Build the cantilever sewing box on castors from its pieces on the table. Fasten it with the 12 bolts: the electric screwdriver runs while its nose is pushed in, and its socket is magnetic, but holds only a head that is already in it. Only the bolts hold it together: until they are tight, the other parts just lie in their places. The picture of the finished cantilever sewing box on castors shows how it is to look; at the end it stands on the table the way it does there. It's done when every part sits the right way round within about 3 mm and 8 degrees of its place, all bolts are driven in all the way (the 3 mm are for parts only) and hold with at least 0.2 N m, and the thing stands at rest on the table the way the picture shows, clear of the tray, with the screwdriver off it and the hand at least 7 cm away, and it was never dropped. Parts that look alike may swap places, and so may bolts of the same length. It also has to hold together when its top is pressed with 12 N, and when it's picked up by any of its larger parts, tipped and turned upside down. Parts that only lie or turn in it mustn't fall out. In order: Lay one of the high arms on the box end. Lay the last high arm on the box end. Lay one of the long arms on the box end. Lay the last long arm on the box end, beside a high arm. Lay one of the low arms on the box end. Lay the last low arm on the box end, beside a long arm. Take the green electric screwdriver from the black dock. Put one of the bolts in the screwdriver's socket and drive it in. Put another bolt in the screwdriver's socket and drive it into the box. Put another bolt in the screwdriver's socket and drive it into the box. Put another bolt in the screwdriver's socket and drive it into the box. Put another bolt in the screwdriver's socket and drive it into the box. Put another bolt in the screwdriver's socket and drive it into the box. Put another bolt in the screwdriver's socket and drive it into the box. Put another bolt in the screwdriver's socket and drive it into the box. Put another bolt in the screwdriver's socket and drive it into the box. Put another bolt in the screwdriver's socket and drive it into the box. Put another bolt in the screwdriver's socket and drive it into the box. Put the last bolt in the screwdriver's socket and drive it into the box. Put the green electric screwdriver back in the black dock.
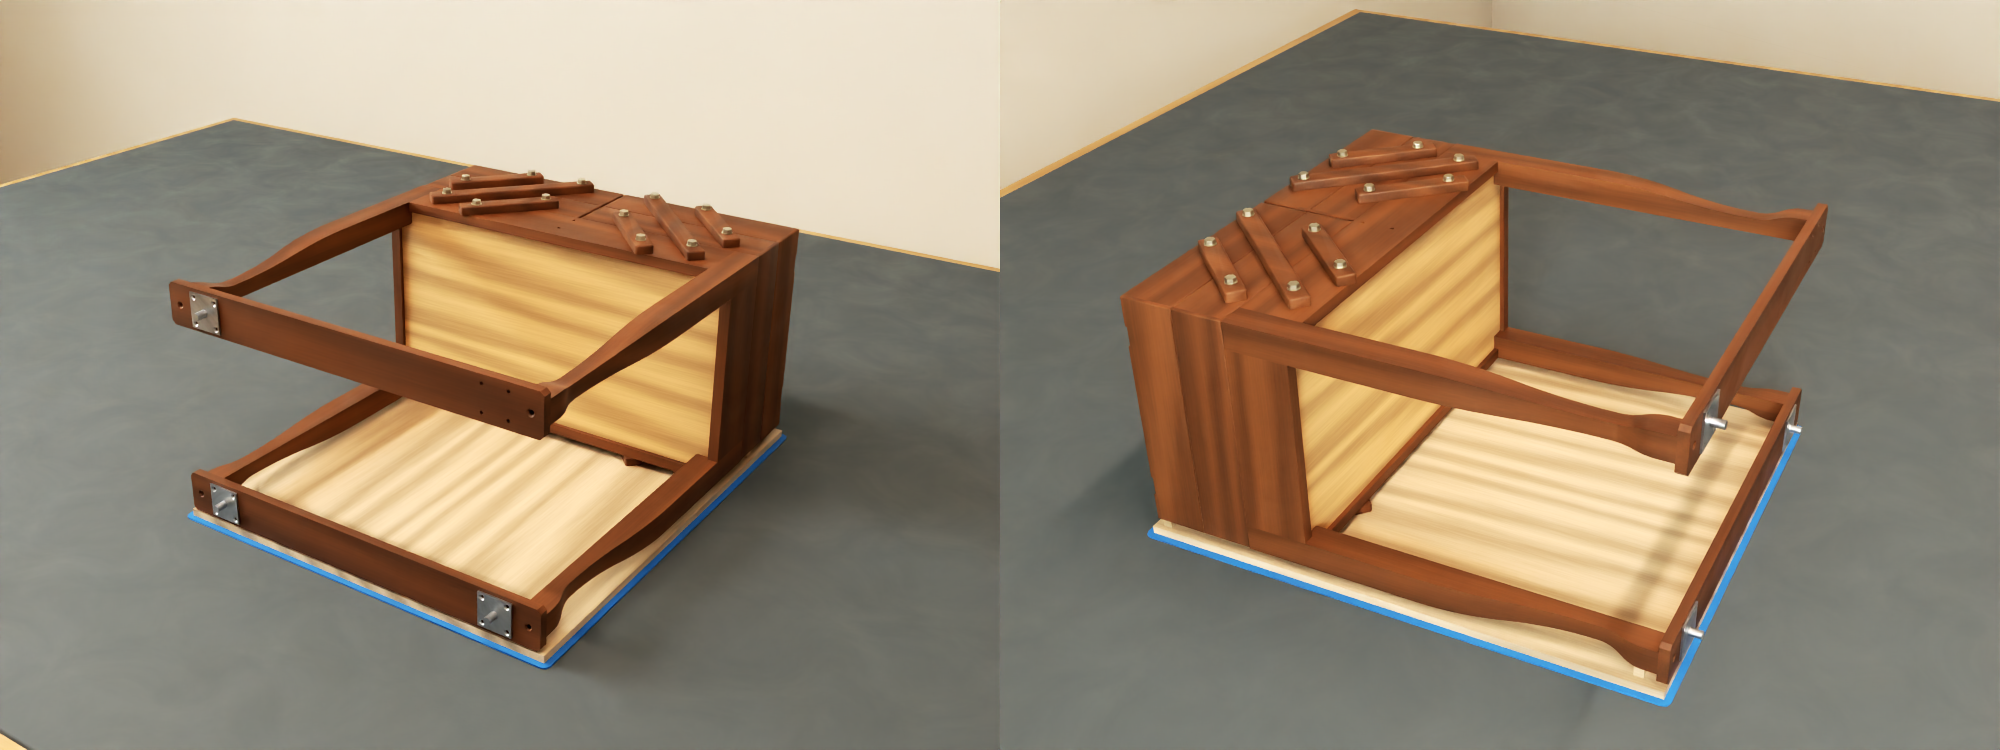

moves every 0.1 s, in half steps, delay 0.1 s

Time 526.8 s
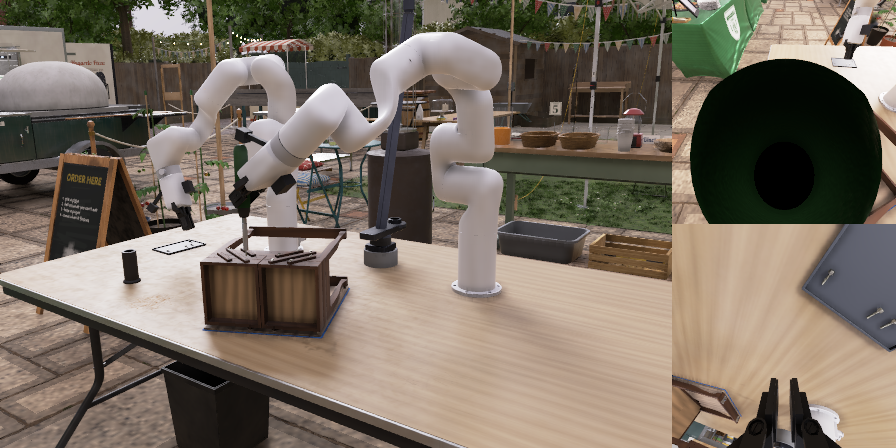C513 R384612721530592474525519595012e452496720 L454562568436564543556501583029e572500608

R475522583536568508500
R478526571527560510500
R485540547518540507500
R490554527512524505500
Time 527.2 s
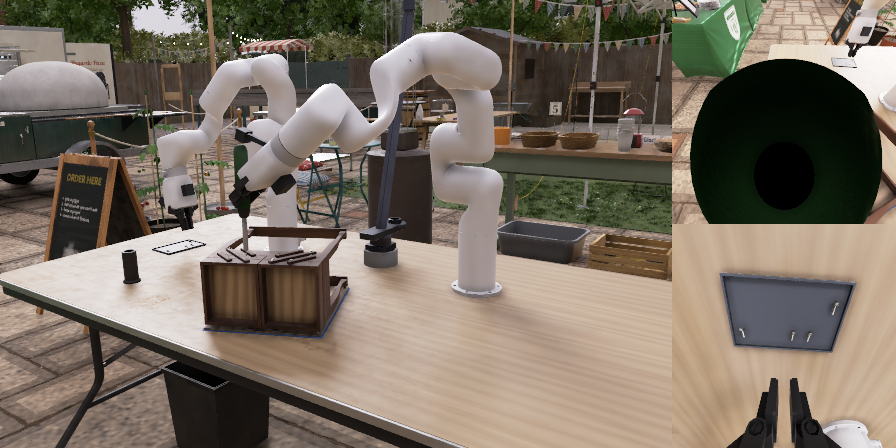C513 R380617737516598484564502577012e452496720 L454562568436564543556501583029e572500608

R495550510
R498536502502502502500
R498518498
hold
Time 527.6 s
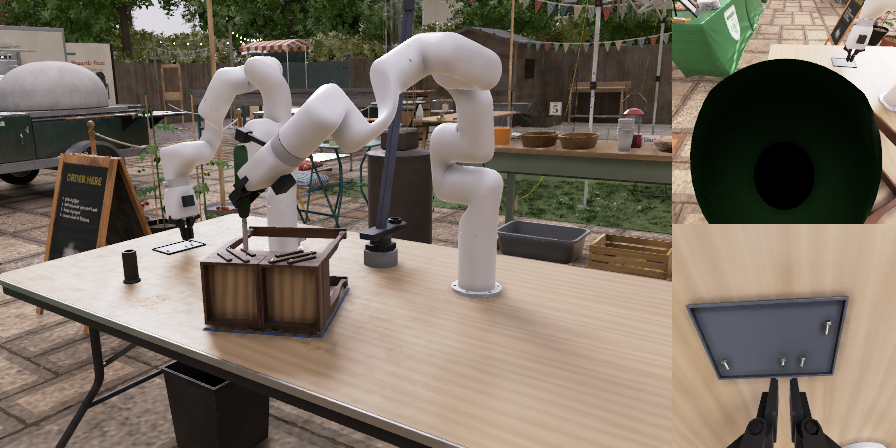C513 R379626739513598487570500572012e446496726 L454562568436564543556501583029e572500608

hold
hold
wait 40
L500500500
L498504500
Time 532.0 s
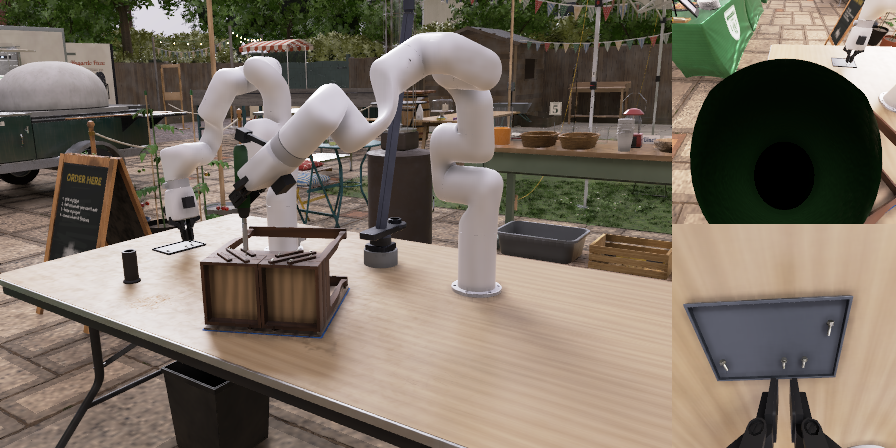C513 R379626739513598487570500572012e446496726 L454562568436564543556501583029e572500608

L498508500
L498510502
L500510500
L500510500
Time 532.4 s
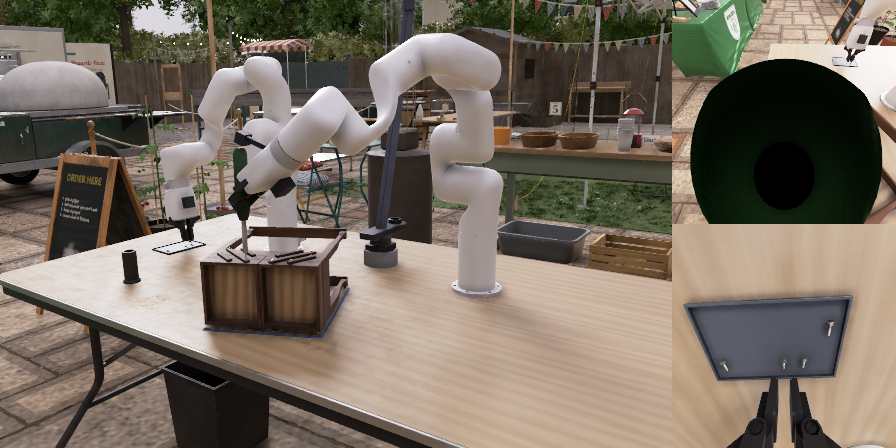C513 R379626739513598487569500572012e446496726 L453564568436564543556501583029e572500608

L502510500
L500508502
L500506500
L500508500
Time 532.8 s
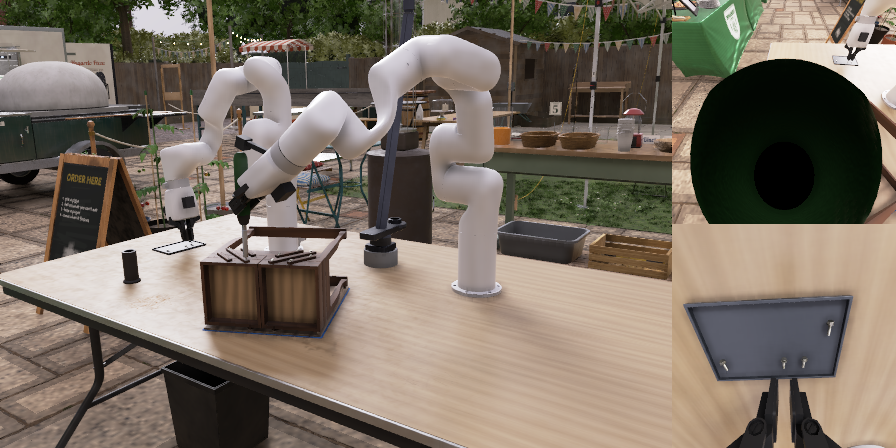C513 R379626739513598487570500572012e446496726 L454566568436564542556501583029e571500608

L502510500
L502514500
hold
hold
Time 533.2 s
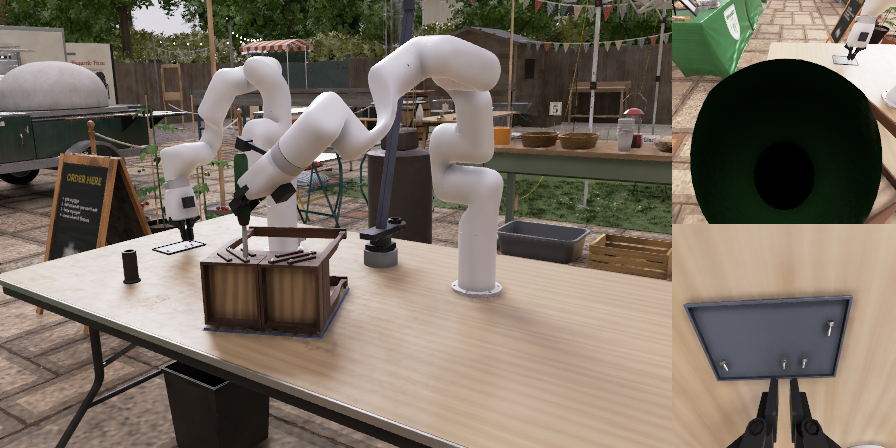C513 R379626739513598487570500572012e446496726 L454566568436564543556501583029e571500607

hold
L500512502
hold
hold
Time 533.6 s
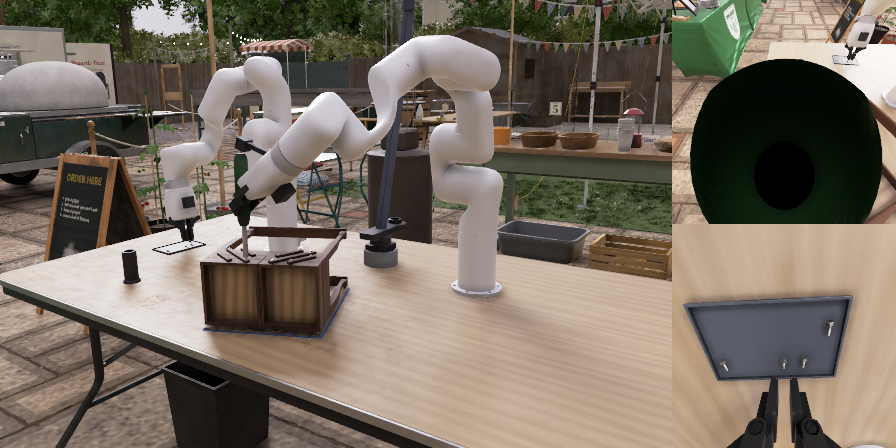C513 R379626739513598487570500572012e446496726 L454566568436564543556501583029e571500607

hold
hold
hold
hold
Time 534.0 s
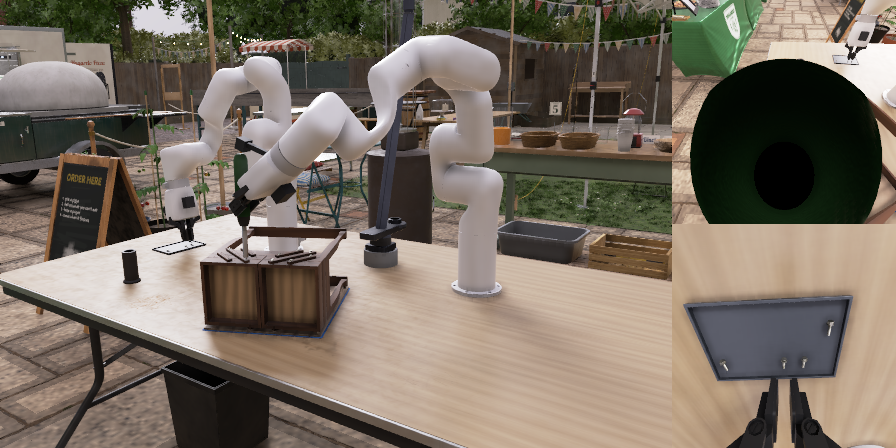C513 R379626739513598487570500572012e446496726 L454566568436564542556501583029e571500607

hold
hold
L502512500
hold
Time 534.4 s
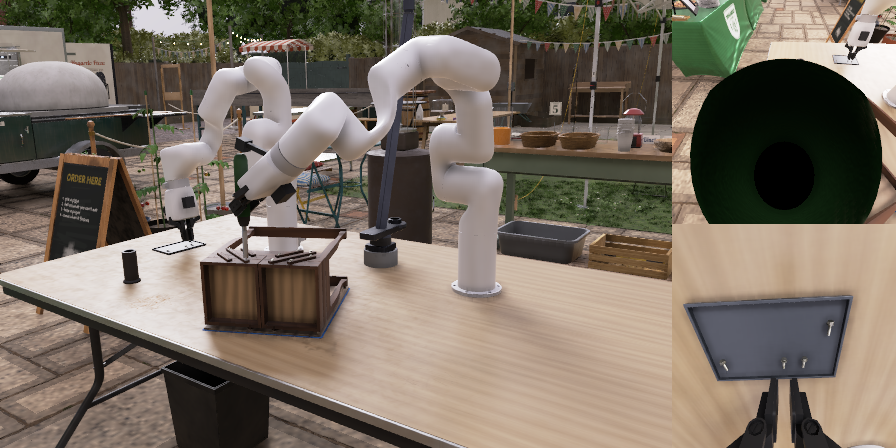C513 R379626739513598487570500572012e446496726 L454566568436564542556501583029e571500607

hold
hold
hold
L500512502
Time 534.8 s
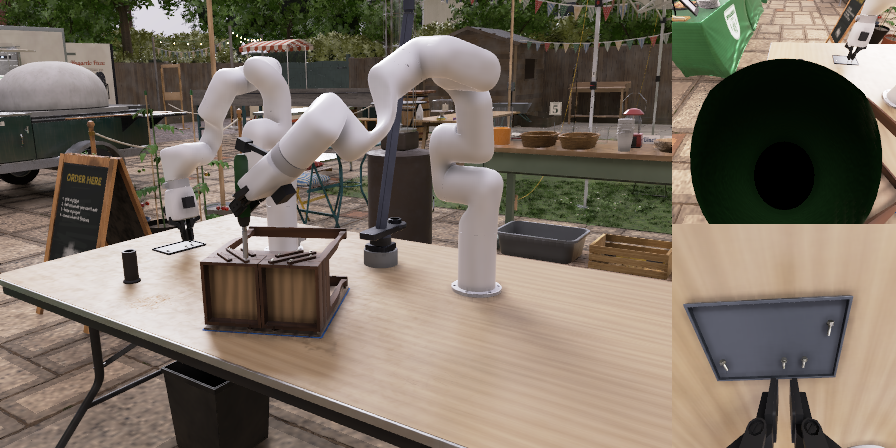C513 R379626739513598487570500572012e446496726 L454567568436564543556501583029e571500607

hold
hold
R500504500
R500512500
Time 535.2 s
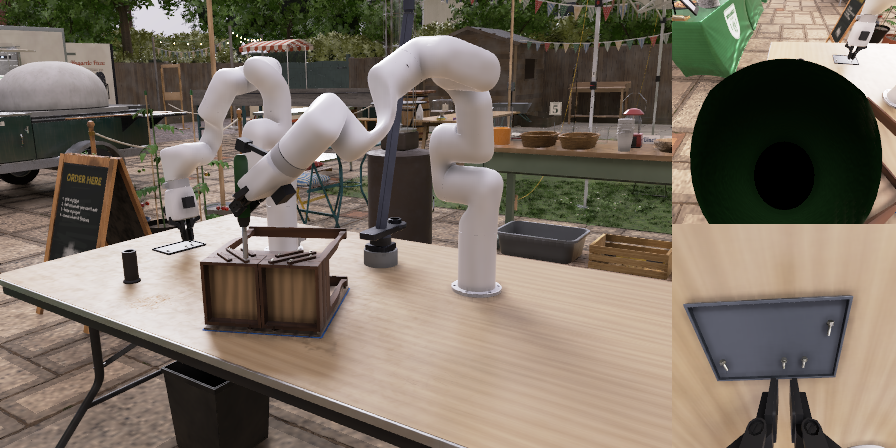C513 R379626739513598487570500572012e446496726 L454567568436564542556501583029e571500607

R502522498
R500524498
R500522500 L502512500
R500512502
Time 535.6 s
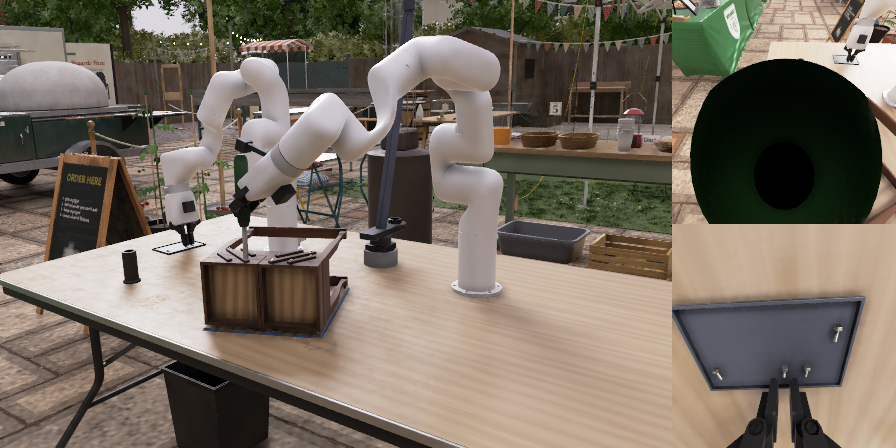C513 R379630738513598487569500572012e443497729 L454567568436564542556501583029e571500607

R502508500
hold
L500512502
hold
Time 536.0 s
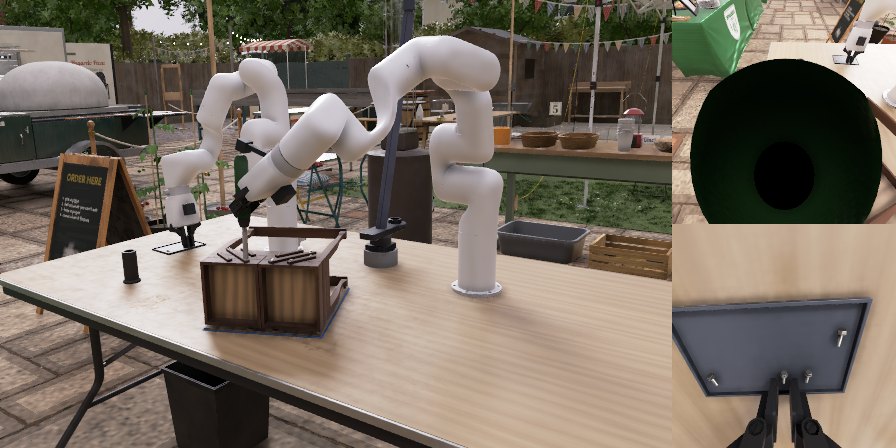C513 R379632738513598487569500572012e442498730 L454567568436564543556501583029e571500607

R498498500502500500496
hold
hold
hold
